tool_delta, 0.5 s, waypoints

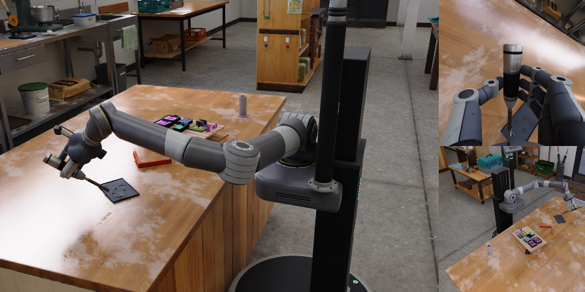R -495 613 1282, -61 71 36, 16 -34 93, 27, tips 0 -26 176, 30 23 177, 0 24 177, -30 24 177. Base. Camera 751, -1 39 92, 100 2 0

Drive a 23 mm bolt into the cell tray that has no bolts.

R482491458543532482485t500526489i500485494m500487496r500487496 B500500500
